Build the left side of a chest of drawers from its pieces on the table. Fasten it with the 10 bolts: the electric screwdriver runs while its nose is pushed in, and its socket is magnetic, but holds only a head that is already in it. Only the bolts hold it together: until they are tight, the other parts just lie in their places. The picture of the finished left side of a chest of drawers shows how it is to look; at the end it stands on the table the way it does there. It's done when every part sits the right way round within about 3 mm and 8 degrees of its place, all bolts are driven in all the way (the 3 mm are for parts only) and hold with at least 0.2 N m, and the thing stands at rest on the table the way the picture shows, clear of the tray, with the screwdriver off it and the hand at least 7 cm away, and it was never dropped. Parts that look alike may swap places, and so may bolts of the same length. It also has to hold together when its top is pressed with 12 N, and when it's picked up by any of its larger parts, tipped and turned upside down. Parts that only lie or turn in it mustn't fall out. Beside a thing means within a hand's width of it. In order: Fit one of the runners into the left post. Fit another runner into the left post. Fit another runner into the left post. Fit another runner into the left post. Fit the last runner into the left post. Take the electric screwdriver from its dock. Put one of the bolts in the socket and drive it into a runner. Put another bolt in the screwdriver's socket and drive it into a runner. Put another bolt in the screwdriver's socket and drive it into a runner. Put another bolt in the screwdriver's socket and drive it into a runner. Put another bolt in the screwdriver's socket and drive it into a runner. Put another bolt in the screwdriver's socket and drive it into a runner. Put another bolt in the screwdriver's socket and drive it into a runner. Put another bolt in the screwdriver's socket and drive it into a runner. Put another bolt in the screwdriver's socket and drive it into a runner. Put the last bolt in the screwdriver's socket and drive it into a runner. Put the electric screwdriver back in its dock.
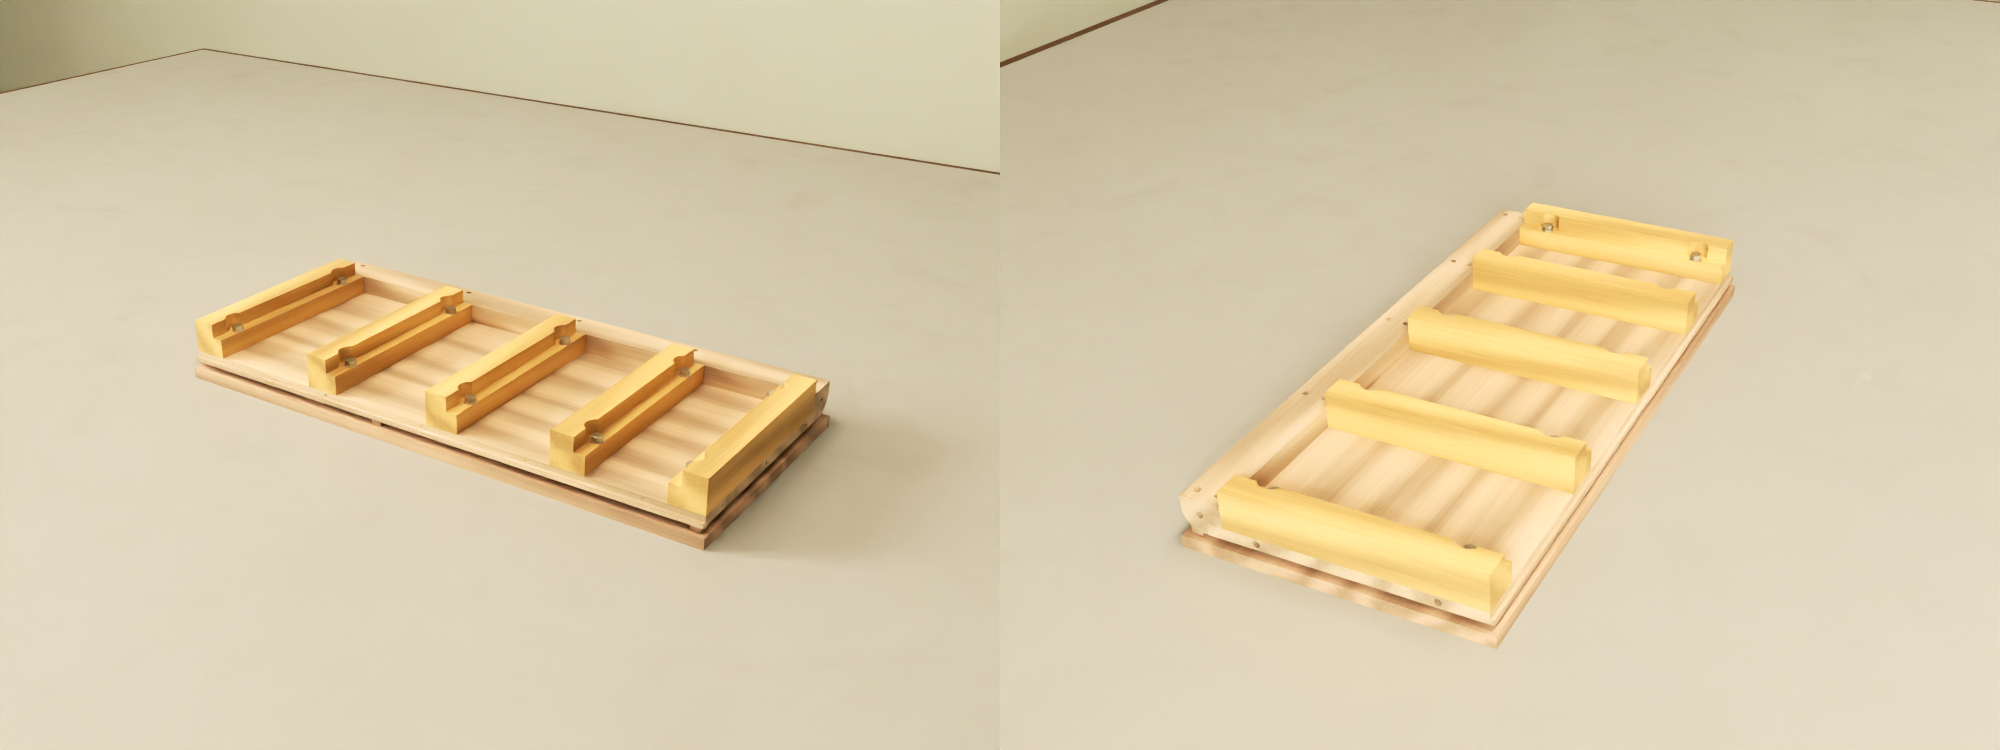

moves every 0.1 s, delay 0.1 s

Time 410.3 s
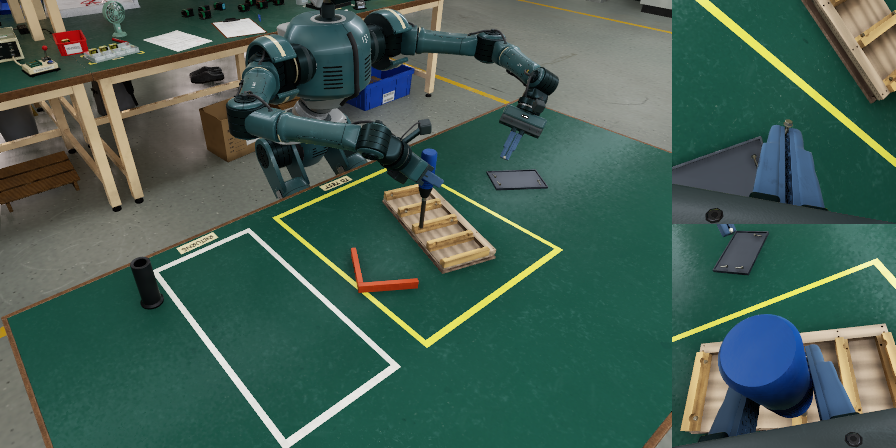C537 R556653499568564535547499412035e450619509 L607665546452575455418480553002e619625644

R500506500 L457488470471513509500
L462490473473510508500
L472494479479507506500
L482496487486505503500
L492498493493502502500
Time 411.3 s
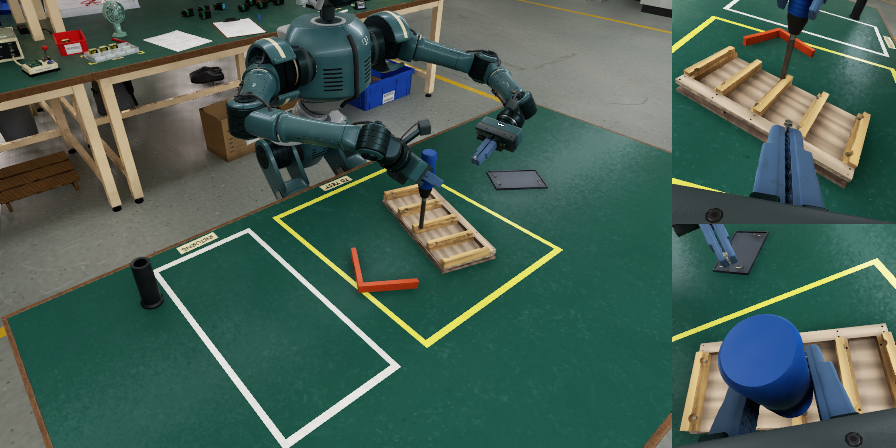C537 R556653499568564535547499412035e450618509 L588660533435543438431499572002e617638642

hold
R500506500
hold
hold
R500506500
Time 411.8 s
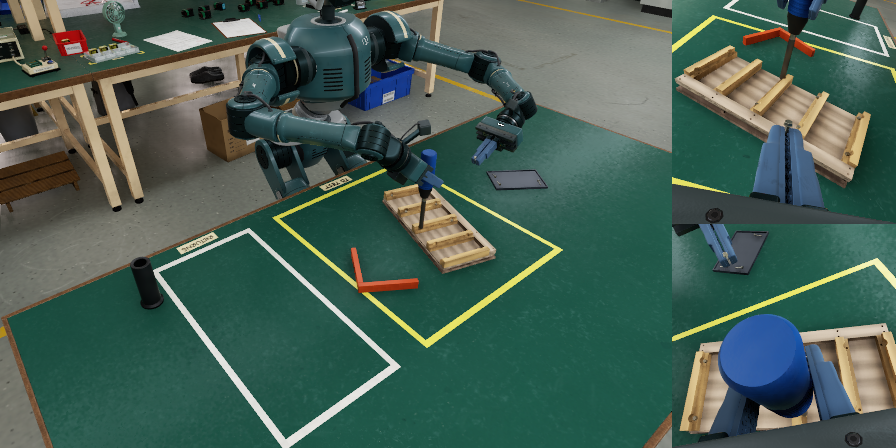C537 R556653499568564535547499412035e450618509 L588660533435543438431499572002e617638642

hold
hold
hold
R500506500
hold
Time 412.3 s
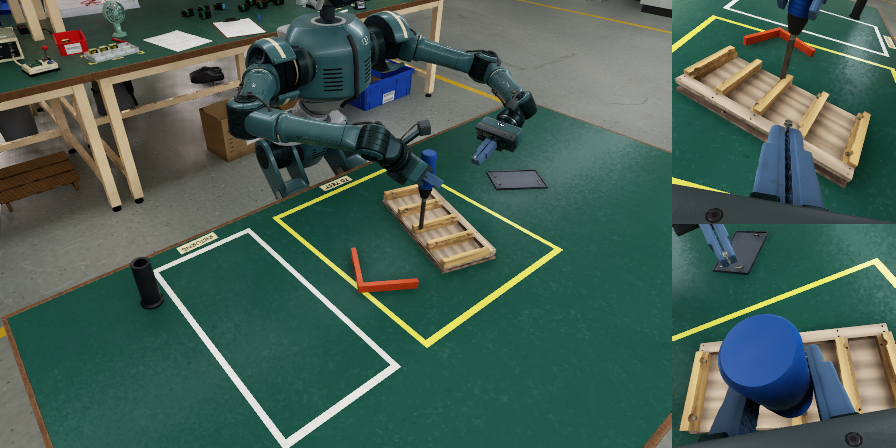C537 R556653499569564535547499412035e450618509 L588660533435543438431499572002e617638642

hold
hold
R500506500
hold
hold
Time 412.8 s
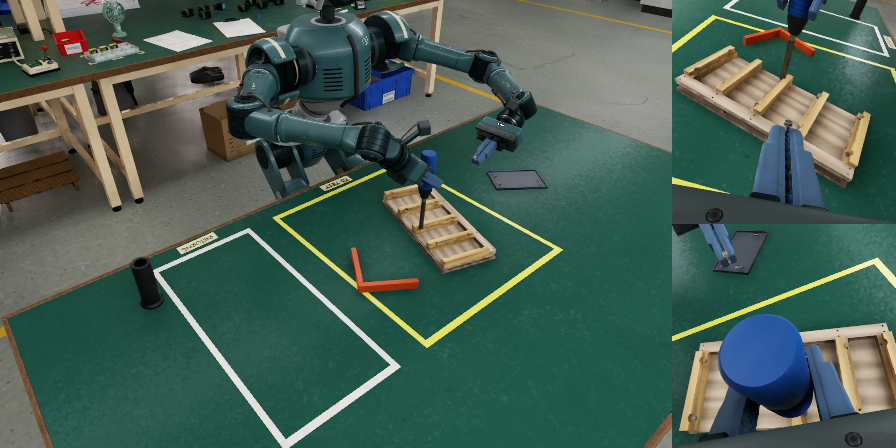C537 R556653499569564536547499412035e450618509 L588660533435543438431499572002e617638642

R500506500
hold
R500506500
hold
hold
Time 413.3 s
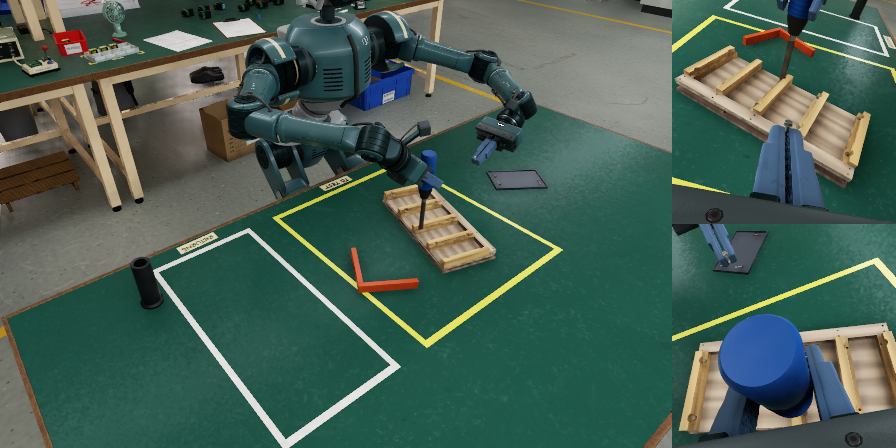C537 R556653499569564535547499412035e450618509 L588660533435543438431499572002e617638642

hold
hold
R501506500
hold
R500506500
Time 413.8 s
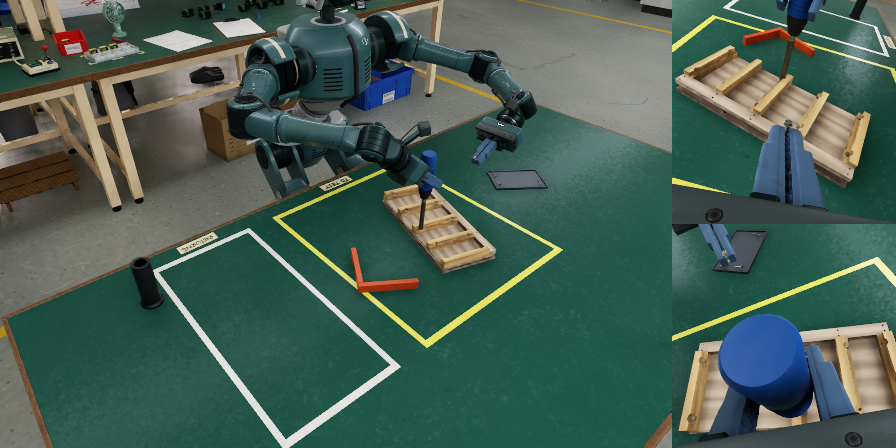C537 R556654499568564536547499412035e450618509 L588660533435543438431499572002e617638642

hold
hold
hold
hold
hold
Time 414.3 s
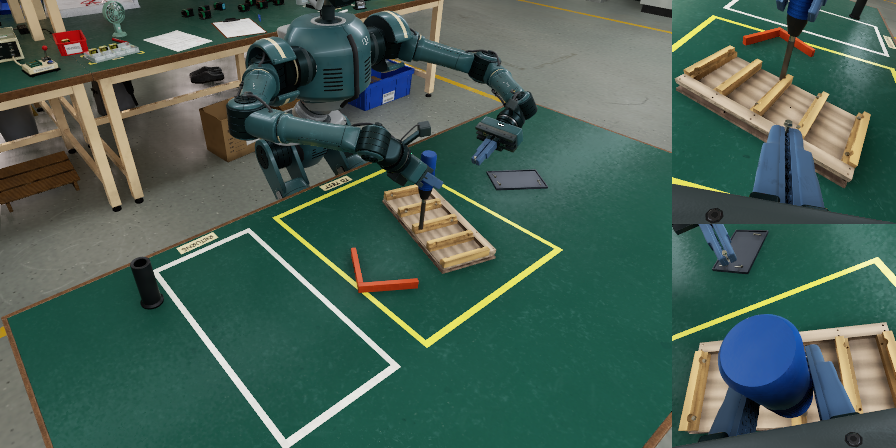C537 R556654499568564536547499412035e450618509 L588660533435543438431499572002e617638642

hold
hold
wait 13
R500505500
R500501500
R500498500
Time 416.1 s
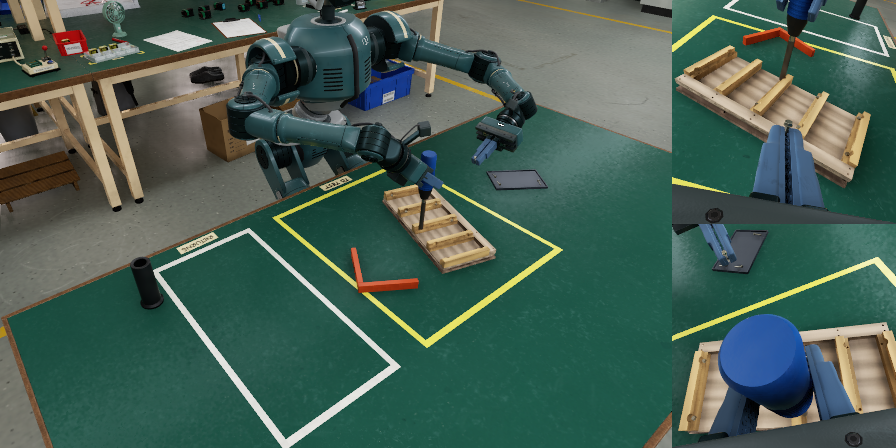C537 R556654499568564536547499412035e450618509 L588660533435543438431499572002e617638642

R498498495504500499500
R497498490508500498500
R496498488509500497500
R496499488508500497500
R496499488508500497500
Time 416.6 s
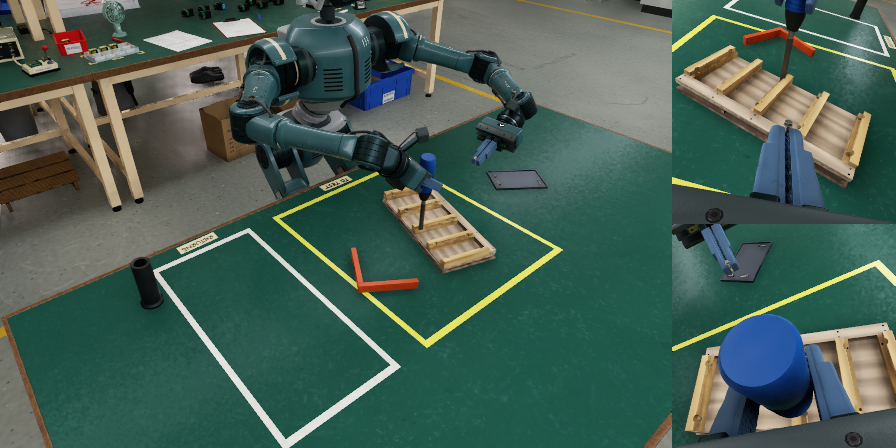C537 R555653495570557542547507412035e452621509 L588660533435543438431499572002e617638642

R496500488509500497500
R496500488509500497500
R497500488508500497500
R497501489508501498500
R497501491508501498500
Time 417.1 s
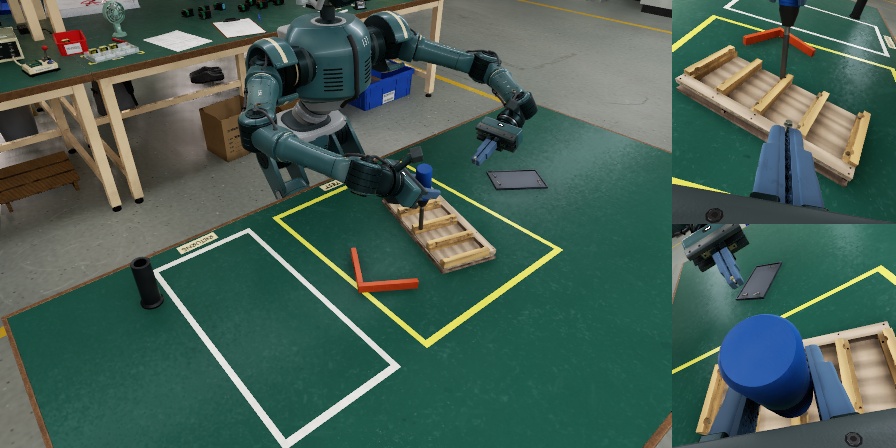C537 R552653489573543552548521415035e458627510 L588660533435543438431499572002e617638642

R498499495505500498500
R499496499
R500494501
R500492501
R501487502
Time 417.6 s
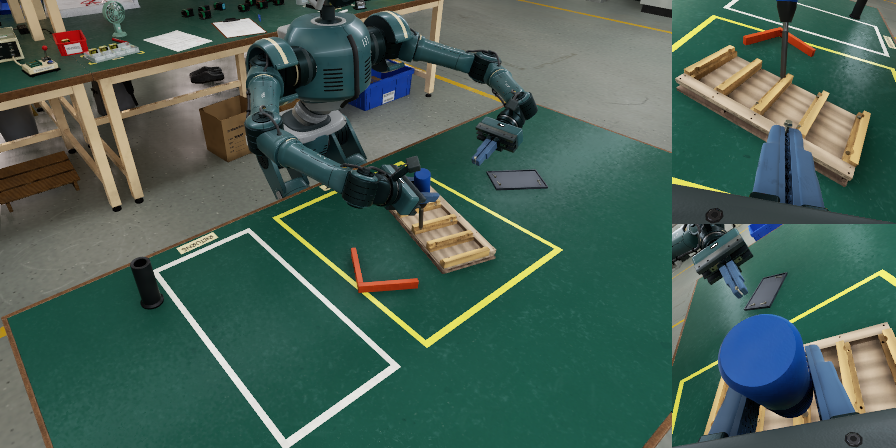C537 R552651487574539555549525416035e459628510 L588660533435543438431499572002e617638642

R503480504500501500500
R509475511499502499500
R515471518498503499500
R519471525498503499500
R523470530498504498500e493484500
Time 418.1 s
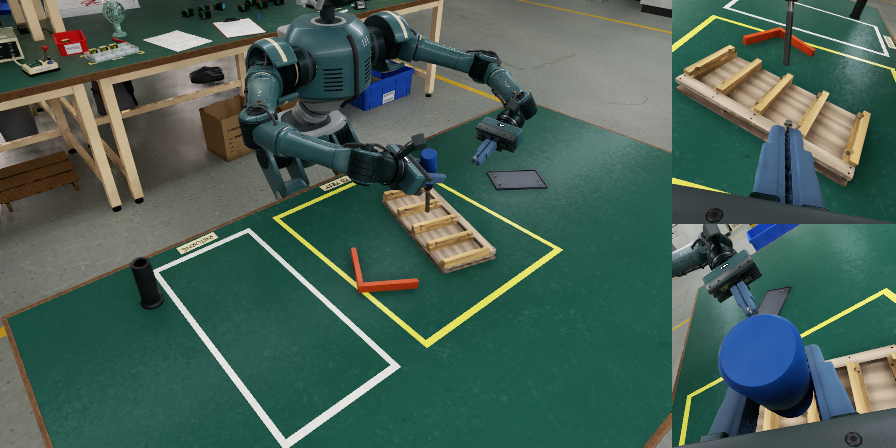C537 R557639493577539551546522414035e456622509 L588660533435543438431499572002e617638642

R525471532498505498500
R525472531497505499500
R525476530497504499500
R525478531498504498500
R525481531498504498500
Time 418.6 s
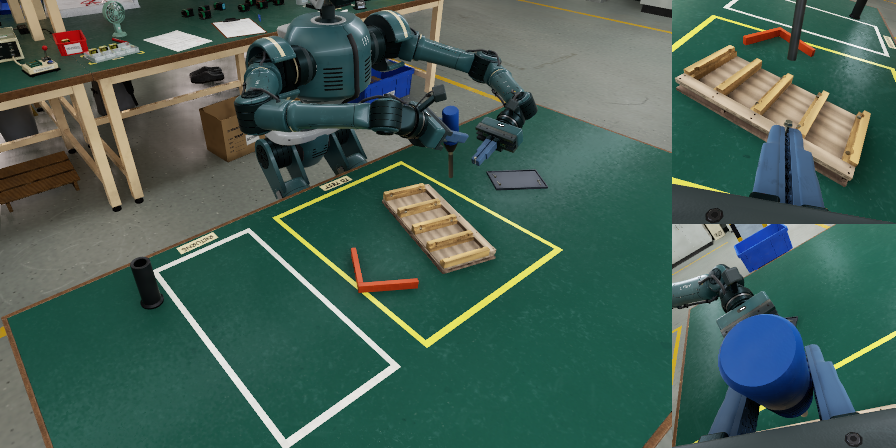C537 R571625510581539543539517409035e457613510 L588660533435543438431499572002e617638642

R524483531497504499500
R521488528498504499500e511481504
R516495522499503499500
R512502516499502499500
R508508510
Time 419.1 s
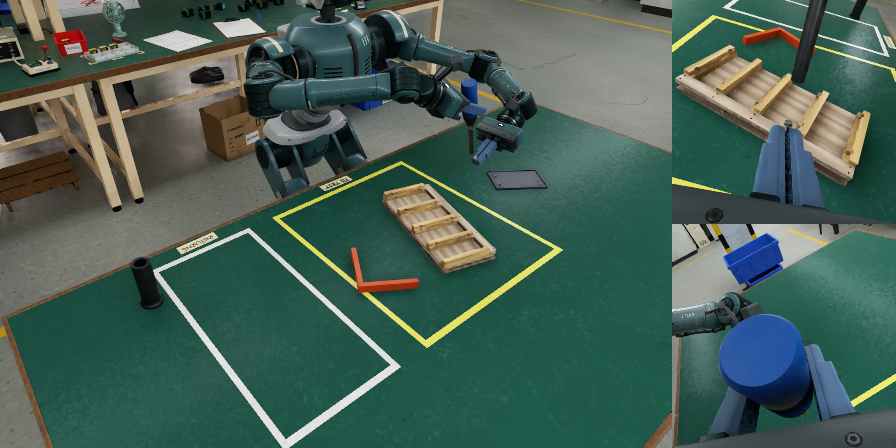C537 R582619524585539536533513407035e462606511 L588660533435543438431499572002e617638642

R504507506
R501506502
R501505501
R501505501 L500499500
R501504501
